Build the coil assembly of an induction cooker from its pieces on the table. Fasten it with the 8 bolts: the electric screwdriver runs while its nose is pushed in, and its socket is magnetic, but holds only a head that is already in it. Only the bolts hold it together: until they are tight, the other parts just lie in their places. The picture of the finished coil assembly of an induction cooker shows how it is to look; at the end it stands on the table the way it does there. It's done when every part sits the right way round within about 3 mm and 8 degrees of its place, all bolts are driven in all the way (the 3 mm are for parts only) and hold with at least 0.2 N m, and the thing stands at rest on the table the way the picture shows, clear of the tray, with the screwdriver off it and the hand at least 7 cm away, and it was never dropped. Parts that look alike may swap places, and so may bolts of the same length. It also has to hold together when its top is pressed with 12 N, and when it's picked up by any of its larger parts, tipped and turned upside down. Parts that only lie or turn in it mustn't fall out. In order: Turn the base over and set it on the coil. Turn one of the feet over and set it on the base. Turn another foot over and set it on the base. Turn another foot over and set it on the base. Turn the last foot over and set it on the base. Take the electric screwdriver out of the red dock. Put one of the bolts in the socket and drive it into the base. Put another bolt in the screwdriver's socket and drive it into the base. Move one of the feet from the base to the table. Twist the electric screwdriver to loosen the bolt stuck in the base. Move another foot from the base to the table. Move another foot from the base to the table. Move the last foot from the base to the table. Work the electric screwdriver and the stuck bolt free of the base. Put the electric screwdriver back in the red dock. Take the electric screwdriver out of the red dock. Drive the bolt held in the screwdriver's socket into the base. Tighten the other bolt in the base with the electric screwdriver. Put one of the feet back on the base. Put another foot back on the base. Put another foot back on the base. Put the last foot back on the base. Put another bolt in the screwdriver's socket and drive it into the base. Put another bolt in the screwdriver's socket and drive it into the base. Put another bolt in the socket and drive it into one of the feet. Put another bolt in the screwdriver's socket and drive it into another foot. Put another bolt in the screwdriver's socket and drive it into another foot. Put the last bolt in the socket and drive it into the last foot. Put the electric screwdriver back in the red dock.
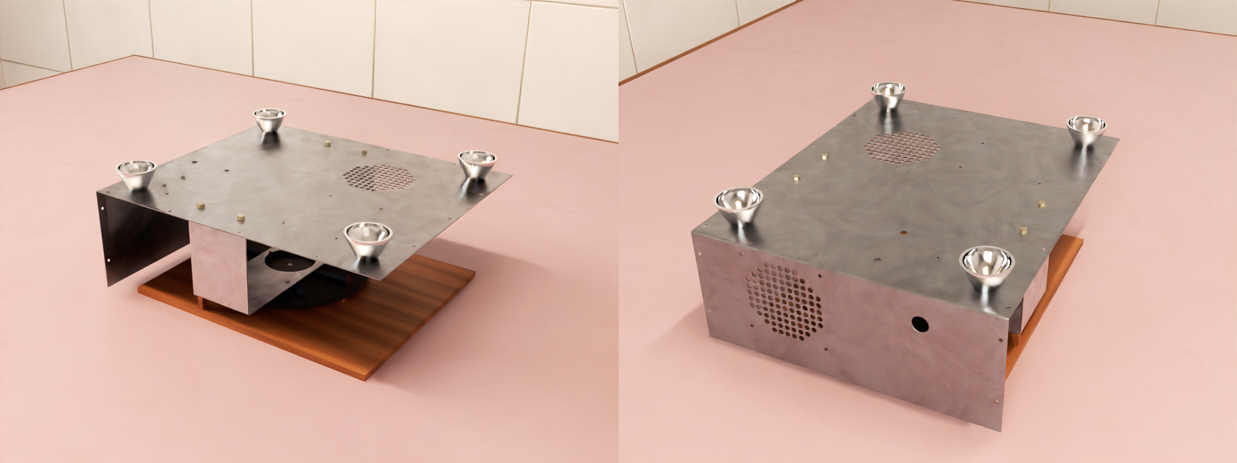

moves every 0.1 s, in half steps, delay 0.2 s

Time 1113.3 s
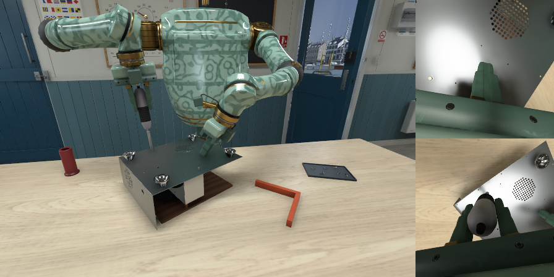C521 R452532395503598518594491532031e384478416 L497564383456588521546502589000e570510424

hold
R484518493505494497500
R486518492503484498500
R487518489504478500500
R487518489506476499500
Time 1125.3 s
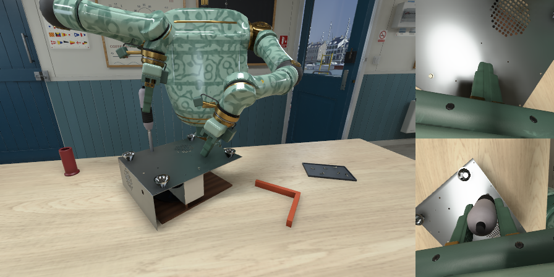C521 R455532392476597495473498596031e399464405 L498565383458589520546502589000e570510424

hold
hold
hold
hold
hold
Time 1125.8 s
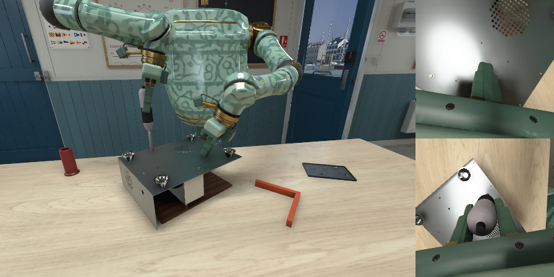C521 R455532392476597495473498596031e399464405 L498565383458589520546502589000e570510424

hold
hold
hold
hold
hold
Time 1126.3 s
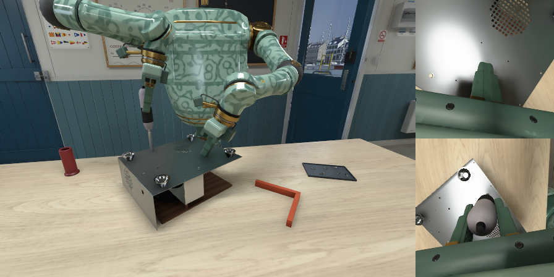C521 R455532392475597495473498596031e399464405 L498565383458589520546502589000e570509424

hold
hold
hold
L503528498
hold
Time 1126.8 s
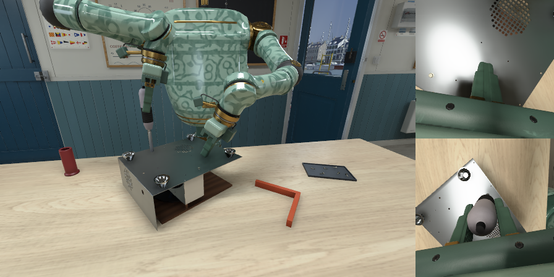C521 R455532392475597495473498596031e399464405 L498565383458589520546502589000e570509424

hold
hold
hold
hold
hold
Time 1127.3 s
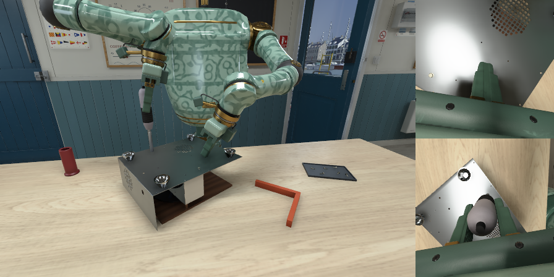C521 R455532392475597495473498596031e399464405 L498565383458589520546502589000e570509424

hold
hold
hold
hold
hold
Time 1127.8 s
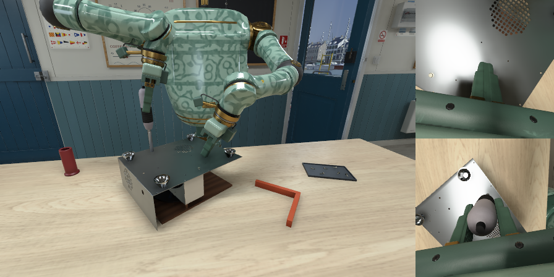C521 R455532392475597495473498596031e399464405 L498565383458589519546502589000e570509424

hold
hold
hold
hold
hold
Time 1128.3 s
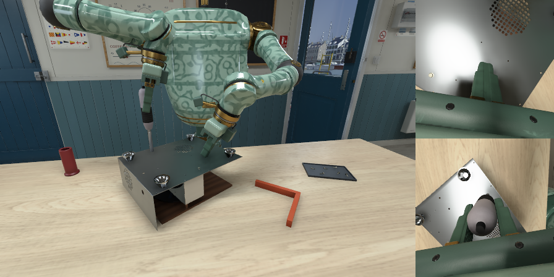C521 R455532392475597495473498596031e399464405 L498565383458589520546502589000e570509424

hold
hold
hold
hold
hold
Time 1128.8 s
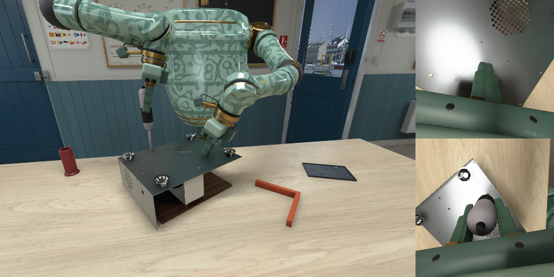C521 R455532392475597495473498596031e399464405 L498565383458589520546502589000e570509424

hold
hold
hold
hold
hold
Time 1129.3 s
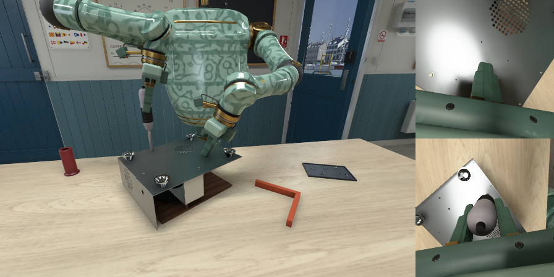C521 R455532392475597495473498596031e399464405 L498565383458589520546502589000e570509424

hold
hold
hold
hold
L501530497
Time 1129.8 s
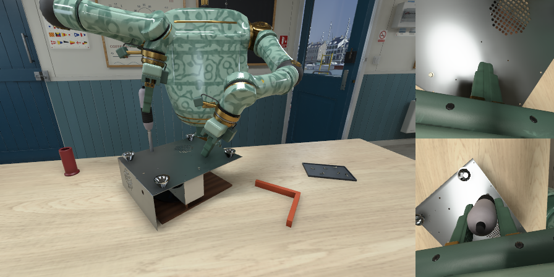C521 R455532392475597495473498596031e399464405 L498565383458589520546502589000e570509424

hold
hold
L501528497
hold
hold
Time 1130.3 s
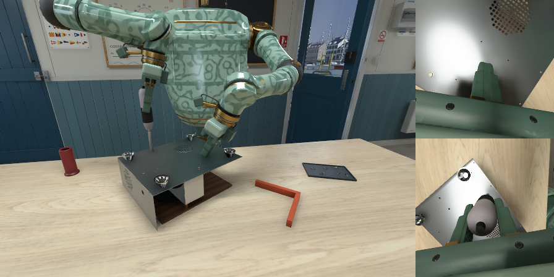C521 R455532392475597495473498596031e399464405 L498565383459589520546502589000e570509423

hold
hold
hold
hold
hold
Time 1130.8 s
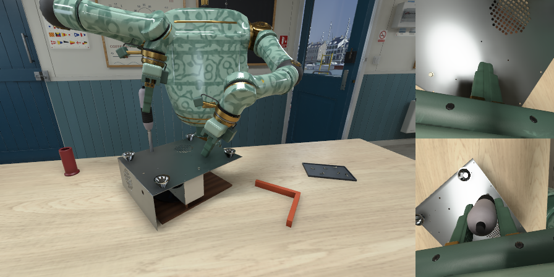C521 R455532392475597495473498596031e399464405 L498565383459589520546502589000e570509423

hold
hold
hold
hold
hold
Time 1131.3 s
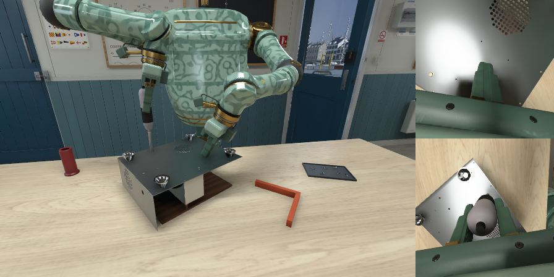C521 R455532392475597495473498596031e399464405 L498565383459589520546502589000e570509423

hold
hold
hold
L499530498
hold
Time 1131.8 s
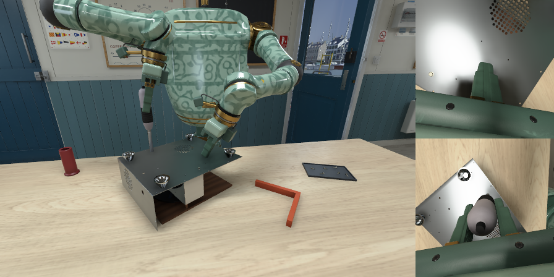C521 R455532392475597495473498596031e399464405 L498565383459589520546502589000e570509423

L500528500
hold
hold
hold
hold
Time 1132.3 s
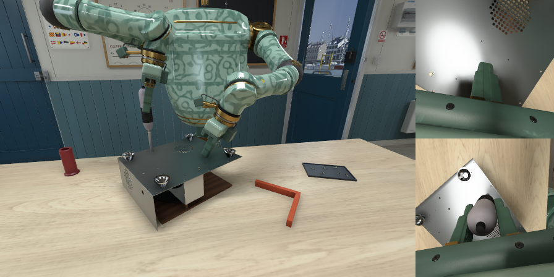C521 R455532392475597495473498596031e399464405 L498565383459589519546502589000e570509423

hold
L499530498
hold
hold
hold
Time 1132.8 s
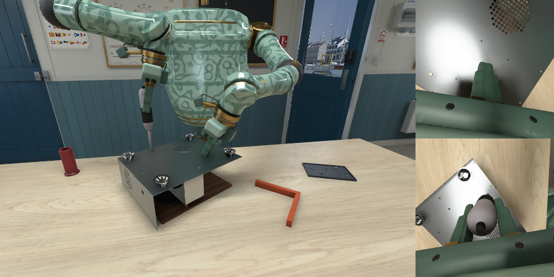C521 R455532392475597495473498596031e399464405 L499565383459589519546502589000e570509423

R499502491500500500500 L499504491500500500500
hold
R500506488
hold
hold
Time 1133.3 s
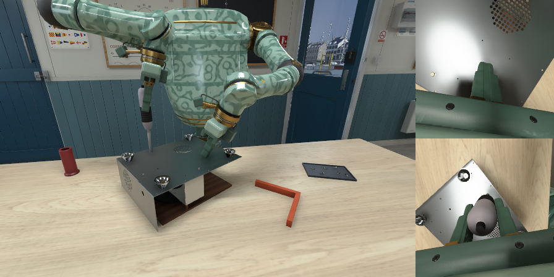C521 R455531391475597493473500596031e399464406 L498564382459589520546501589000e570509423

hold
hold
hold
hold
hold
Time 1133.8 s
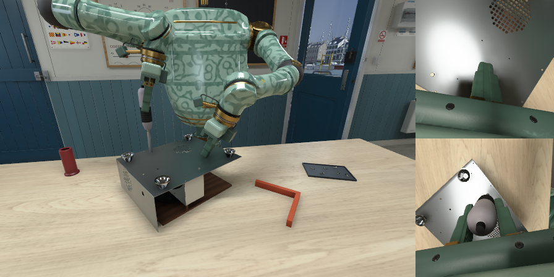C521 R455531391475597493473500596031e399464406 L498565382459589519546502589000e570509423

hold
hold
hold
hold
hold
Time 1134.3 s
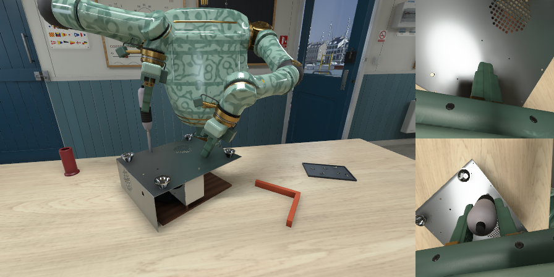C521 R455531391475597493473500596031e399464406 L498565382459589520546502589000e570509423

hold
hold
hold
hold
hold
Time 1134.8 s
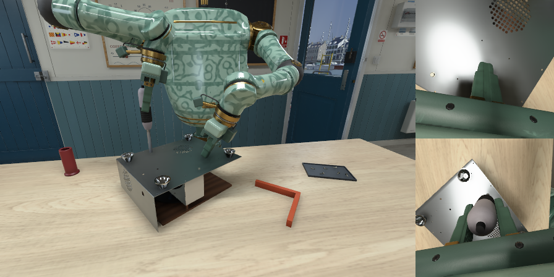C521 R455531391475597493473500596031e399464406 L498565382459589520546502589000e570509423

hold
hold
hold
hold
hold
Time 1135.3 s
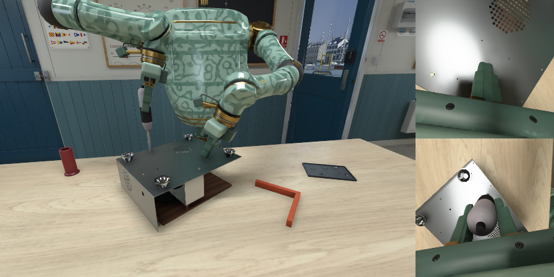C521 R455531391475597493473500596031e399464406 L498565382459589520546502589000e570509423

hold
hold
hold
hold
hold
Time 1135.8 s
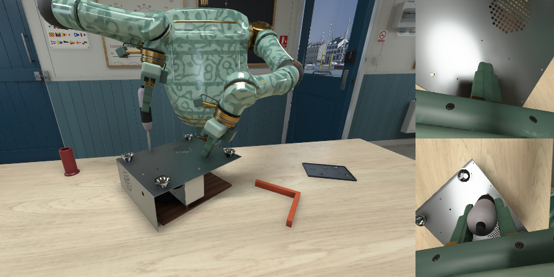C521 R455531391475597493473500596031e399464406 L498565382459589520546502589000e570509423

hold
hold
hold
hold
hold
